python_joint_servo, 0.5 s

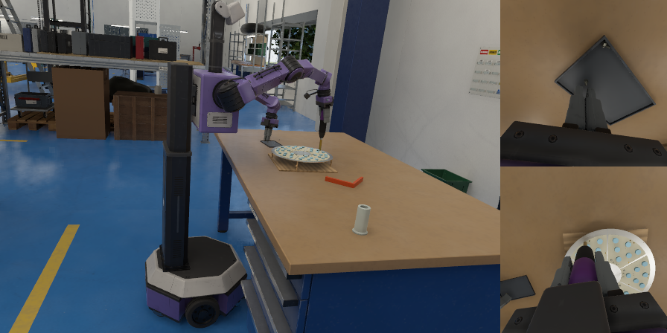R joints 119 -7 47 50 -20 -85 68, 634 7 220, 18 -1 -98, -3 -100 0, 35. L joints 111 65 47 97 -50 -82 -94, 465 369 30, -13 -11 -98, 64 -77 0, 6. Torso joints 687. Base. Camera -311 -1701 523, 30 91 -29, 95 -29 8
right.servo_j([2.076, -0.115, 0.816, 0.877, -0.355, -1.486, 1.188])
right.gripper.move(0.035)
left.servo_j([1.930, 1.143, 0.816, 1.687, -0.880, -1.439, -1.642])
left.gripper.move(0.006)
torso.move(0.687)
base.move(0.000, 0.000, 0.000)

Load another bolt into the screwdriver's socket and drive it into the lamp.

right.servo_j([2.216, -0.026, 0.923, 1.031, -0.336, -1.557, 1.082])
right.gripper.move(0.000)
left.servo_j([1.934, 1.149, 0.793, 1.692, -0.890, -1.377, -1.502])
left.gripper.move(0.008)
torso.move(0.685)
